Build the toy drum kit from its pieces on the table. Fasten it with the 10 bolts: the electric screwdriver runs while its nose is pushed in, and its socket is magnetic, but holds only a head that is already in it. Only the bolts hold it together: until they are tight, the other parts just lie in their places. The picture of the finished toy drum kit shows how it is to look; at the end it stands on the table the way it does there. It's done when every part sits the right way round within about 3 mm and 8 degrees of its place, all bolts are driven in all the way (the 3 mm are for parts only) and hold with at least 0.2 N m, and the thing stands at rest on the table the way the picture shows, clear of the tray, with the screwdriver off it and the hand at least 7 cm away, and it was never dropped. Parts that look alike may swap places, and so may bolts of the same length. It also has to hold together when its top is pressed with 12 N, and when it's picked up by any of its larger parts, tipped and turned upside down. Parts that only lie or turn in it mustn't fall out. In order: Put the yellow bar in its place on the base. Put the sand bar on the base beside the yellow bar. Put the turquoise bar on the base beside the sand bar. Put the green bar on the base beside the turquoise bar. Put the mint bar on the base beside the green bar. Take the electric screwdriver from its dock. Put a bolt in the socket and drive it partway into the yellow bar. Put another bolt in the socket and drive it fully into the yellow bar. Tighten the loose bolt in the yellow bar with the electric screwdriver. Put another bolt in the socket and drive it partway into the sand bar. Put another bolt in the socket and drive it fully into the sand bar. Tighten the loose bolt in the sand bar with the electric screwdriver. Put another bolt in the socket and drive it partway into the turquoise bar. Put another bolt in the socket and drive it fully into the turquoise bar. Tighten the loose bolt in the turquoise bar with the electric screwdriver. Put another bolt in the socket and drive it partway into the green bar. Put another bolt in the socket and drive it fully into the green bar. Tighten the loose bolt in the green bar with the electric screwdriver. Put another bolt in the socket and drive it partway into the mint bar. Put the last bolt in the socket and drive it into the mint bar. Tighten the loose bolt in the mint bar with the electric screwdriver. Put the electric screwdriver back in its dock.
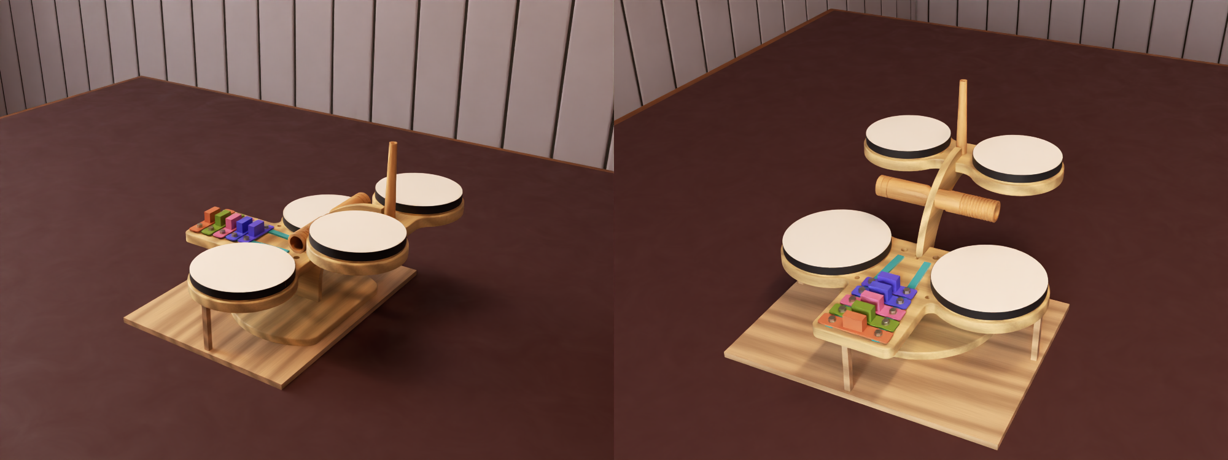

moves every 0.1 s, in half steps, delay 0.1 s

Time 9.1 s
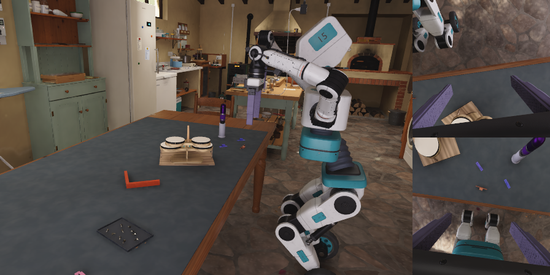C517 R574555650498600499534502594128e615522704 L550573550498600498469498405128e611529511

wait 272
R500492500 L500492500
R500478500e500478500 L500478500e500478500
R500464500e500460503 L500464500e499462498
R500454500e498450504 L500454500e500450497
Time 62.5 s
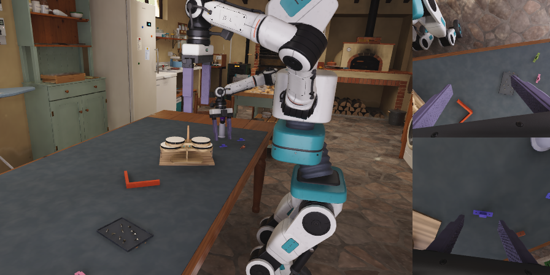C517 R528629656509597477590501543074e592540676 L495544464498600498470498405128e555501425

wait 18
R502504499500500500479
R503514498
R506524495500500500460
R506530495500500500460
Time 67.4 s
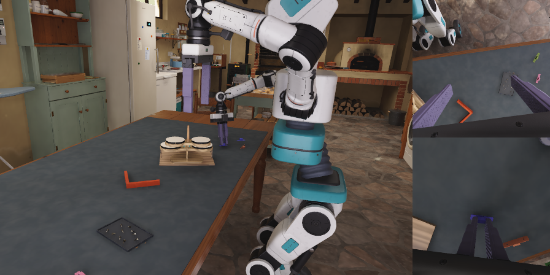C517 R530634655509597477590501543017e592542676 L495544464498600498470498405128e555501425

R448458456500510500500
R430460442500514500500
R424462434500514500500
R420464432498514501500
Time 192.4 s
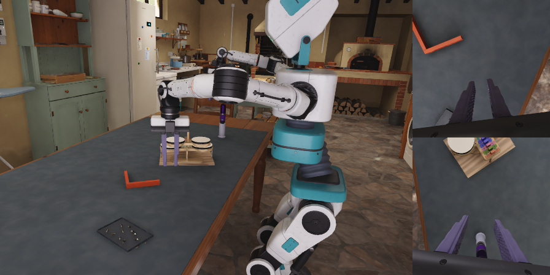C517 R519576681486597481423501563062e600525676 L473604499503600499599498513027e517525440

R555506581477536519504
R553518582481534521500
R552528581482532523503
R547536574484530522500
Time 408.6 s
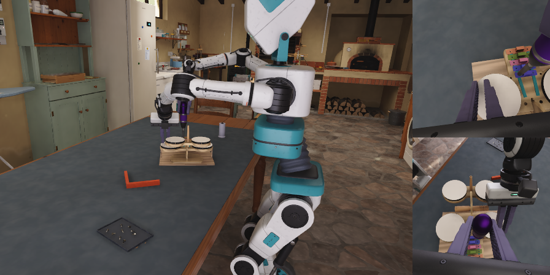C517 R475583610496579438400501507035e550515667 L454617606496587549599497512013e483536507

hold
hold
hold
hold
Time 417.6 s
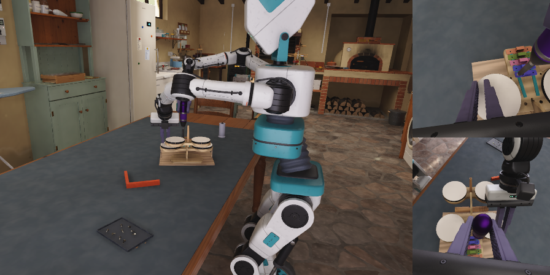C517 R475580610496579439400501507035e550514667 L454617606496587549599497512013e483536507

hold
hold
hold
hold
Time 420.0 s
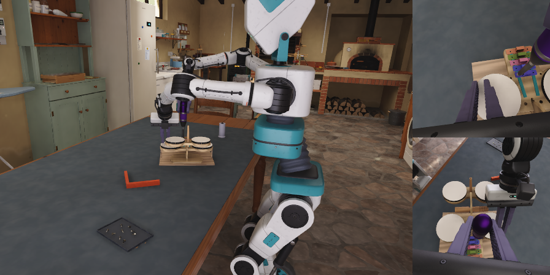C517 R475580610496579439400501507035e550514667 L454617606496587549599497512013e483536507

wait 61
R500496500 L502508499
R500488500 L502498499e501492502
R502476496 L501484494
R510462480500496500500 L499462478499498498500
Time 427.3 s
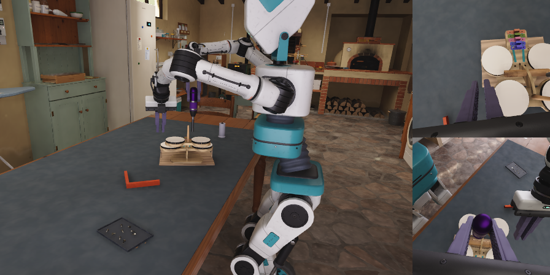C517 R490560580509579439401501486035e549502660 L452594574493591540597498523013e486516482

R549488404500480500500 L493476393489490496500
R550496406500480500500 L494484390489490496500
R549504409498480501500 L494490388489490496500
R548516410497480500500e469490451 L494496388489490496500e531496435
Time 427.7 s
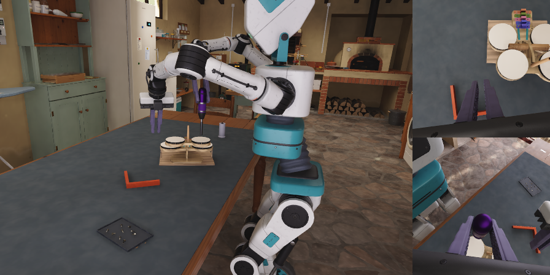C517 R502559557520579442405501469035e542498649 L451589548492594532595497532013e493513462

R545526412499482498500 L495500389489490496500
R540536423500484500500 L497506388489490496500
R532540436500486500500 L497510388489490496500
R520534463 L495512392488490497500e533510451
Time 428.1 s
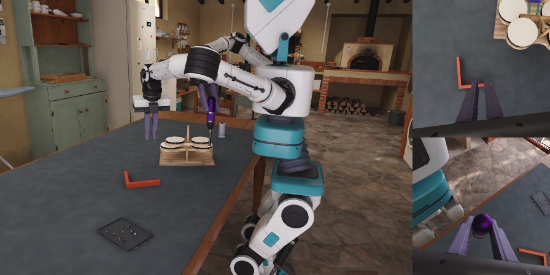C517 R510566540527579445409502458035e535498637 L450590523493597525592497539013e501515448

R508526487 L493516393489490496500
R500514500498500501500 L496520394489490496500
L496524391489488496500e530536456
L495528392489490496500
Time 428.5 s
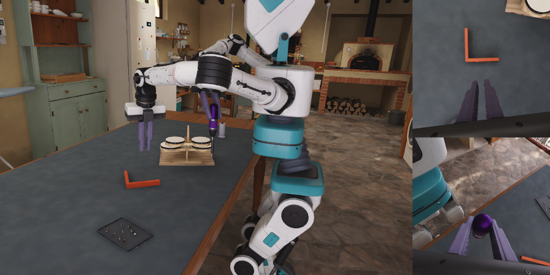C517 R511570538528579445410501457035e533499636 L449594500494598517588497547013e508520437

L494534395491490494500e527542465
L497538398491490494500
L498544400491490494500
L497548402490490497500
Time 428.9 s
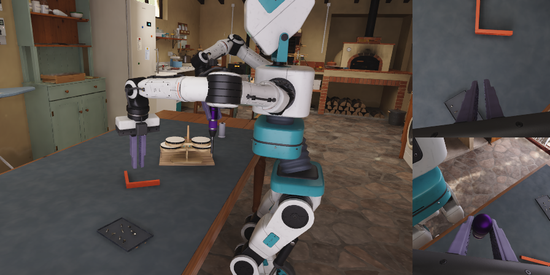C517 R511570538528579445410501457035e534499636 L448602477497599511585496553013e514528430

L497554405490490497500
L497560408492492496500
L496564411492492496500
L495568416492492496500e502526496
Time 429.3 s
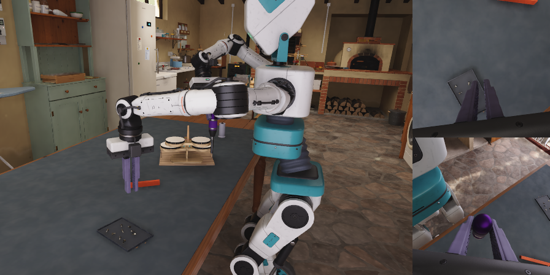C517 R511570538528579445410501457035e534499636 L447615457500600505581497559013e517533428

L495570422493492498497
L497568432495494496500
L500558446496494498500
L499546468497496500500
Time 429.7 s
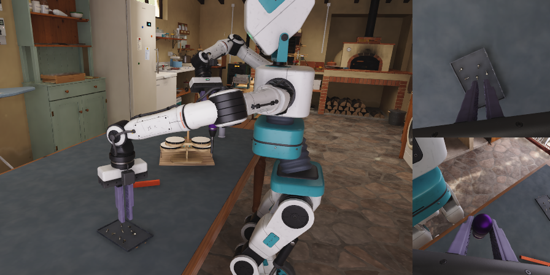C517 R511570538528579445410501457035e534499636 L446630442503600502578497563013e515538429

L499532488
L499516498
hold
hold
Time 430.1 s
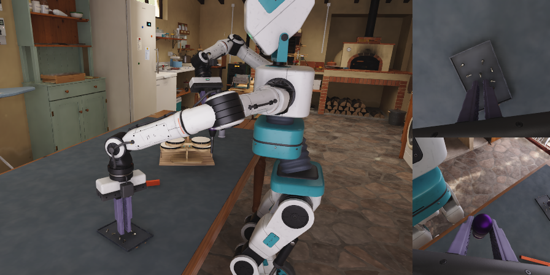C517 R511570538528579445410501457035e534499636 L446634441503600501577497563010e514539429

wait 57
L501502504
L499506508
L497508510
L498508507497500500500
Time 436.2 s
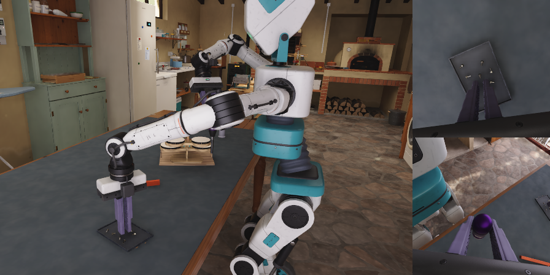C517 R511570538528579445410501457035e534499636 L446635442502600501577497563010e513539430

L500510503
L500510500
L502508499
L500506500
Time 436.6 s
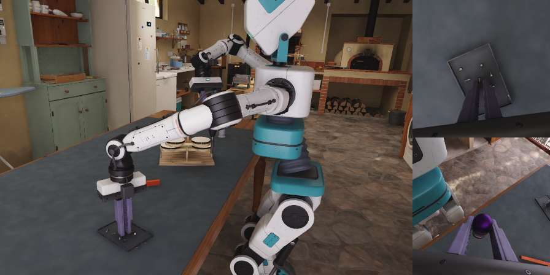C517 R511570538528579445410501457035e534499636 L446637442503600500577498564010e512539431

L500504500
hold
R500498500
hold
hold
R500498500
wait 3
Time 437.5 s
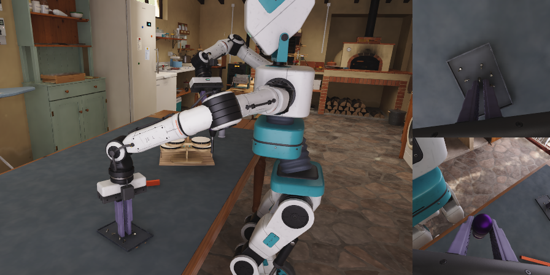C517 R511570538528579445410501457035e534499636 L446637442503600500577498563010e512539431

hold
hold
L500502500501500502503
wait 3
L500502500500500500496
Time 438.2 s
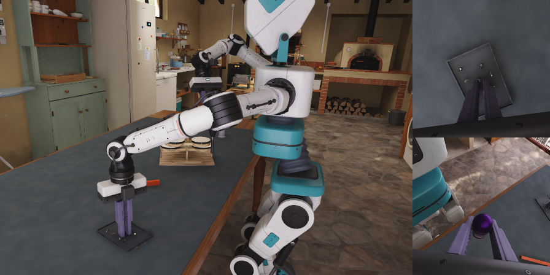C517 R511570538528579445410501457035e534499636 L446637442502600500577498563013e512540430

L500502500
hold
hold
hold
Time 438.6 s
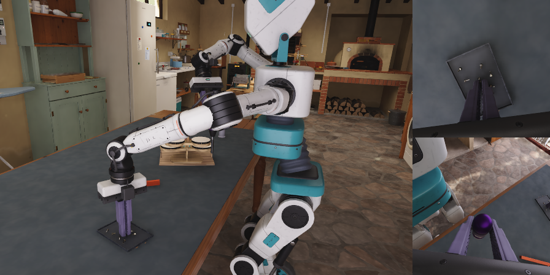C517 R511570538528579445410501457035e534499636 L446637442502600500577498563003e512540430

hold
L499502498500500500495
hold
hold
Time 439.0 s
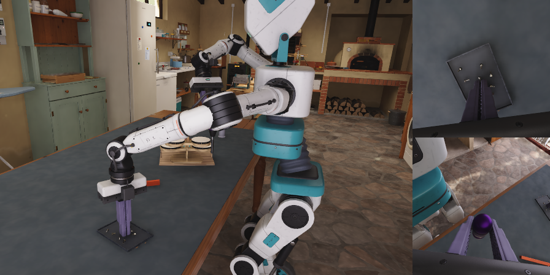C517 R511570538528579445410501457035e534499636 L446637442502600500577498563002e512540430

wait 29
R500498500500498500500 L500500500
R500498500500490500500 L500488500
R501498502500480500500 L502476506500502500500
R503498500499472498500 L516470528500514500500
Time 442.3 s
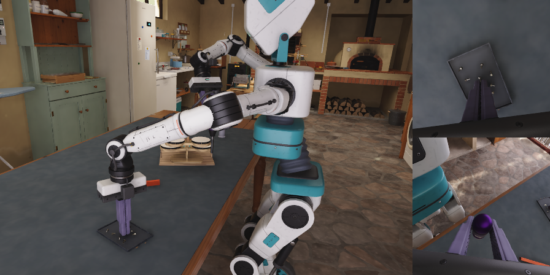C517 R511570538532579447414502450035e532501635 L446635443502600500578498563002e513539430

R503498500500468500500 L534474552500528500500
R504500502500466500500 L545480574503538500500
R502500503500468500500 L553486588506542501500e520494487
R502500503500472500500 L559490596508544501500
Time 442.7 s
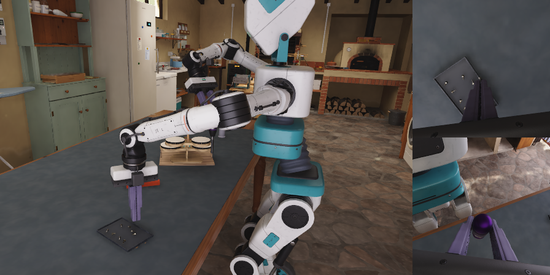C517 R512570539544579457429502430035e527506628 L455630457501600501591498541002e519538426

R501498502498476501500 L558490599514546502500
L560492598518546501500
R500498500500496500500 L559490600523546501500
L560490602527546500500
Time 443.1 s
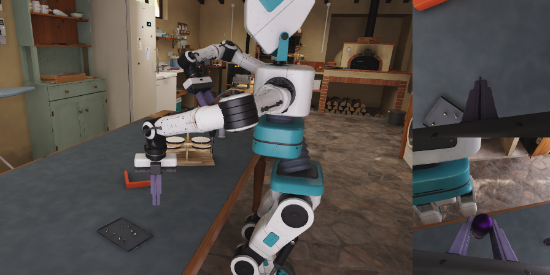C517 R512570539549579462437501422035e525507625 L468628479501599513600498507002e522539424

L560488602532546496500
L562486604540546493500
L563486605544546490500e484498509
L564484604550544483500
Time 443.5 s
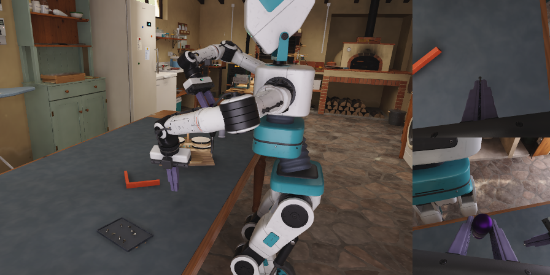C517 R512570539549579462437502422035e525507625 L481625501514592537596497471002e521539425

L568482602554544475500
L569480600558544467500e438518544
Re503506500 L569476596559542462500
L564474590558540457500
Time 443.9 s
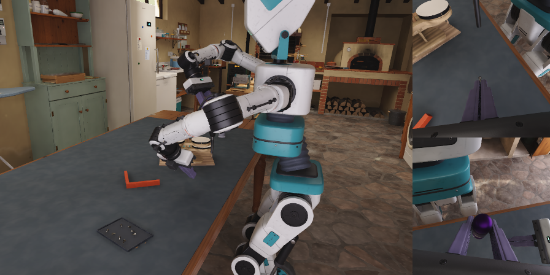C517 R512570539549579462437502422035e524506625 L494622519544569558582495443002e513541430

L559474580554536455500e439582575
L550476565539524466500e464574559
L544482547523514478500e488556534
L534486532e501532512
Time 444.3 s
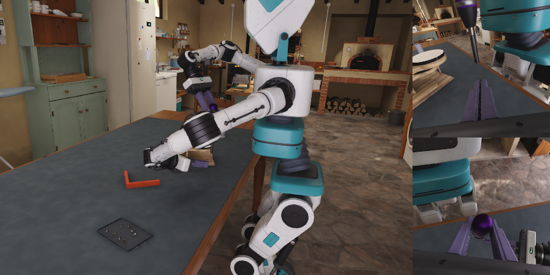C517 R512570539549579462437502422035e525507625 L507617536573529561565497424002e500559446

L524490522503502498500
L513494510e506508495
hold
L500500500
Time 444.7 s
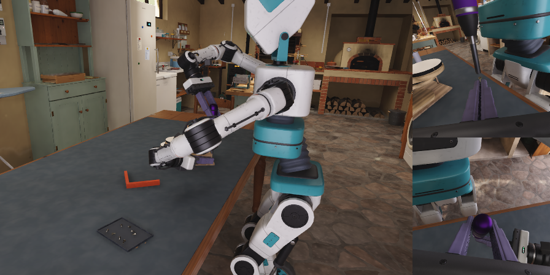C517 R512570539549579462437502422035e525507625 L510615539574527561564498423002e501561446

hold
hold
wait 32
L501500502504500495500
L500500503510500490500e505526506
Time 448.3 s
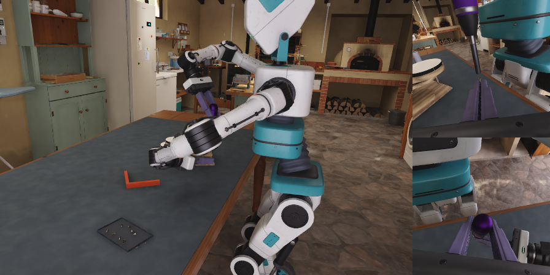C517 R512570539549579462437502422035e525507625 L510615539574527561564498423002e501561446

L500500503514500485500
L502500503514500482500e511544514
L504498502514500485500
L503500500512500489500
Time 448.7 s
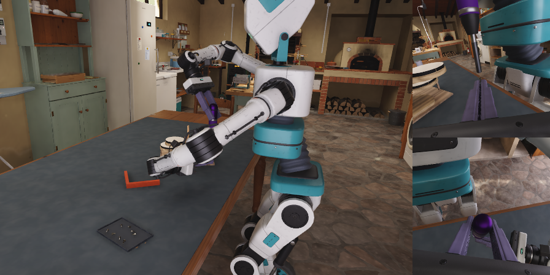C517 R512570539549579462437501422035e525507625 L511615540577511563564498423002e503570449

hold
L501500502
hold
hold
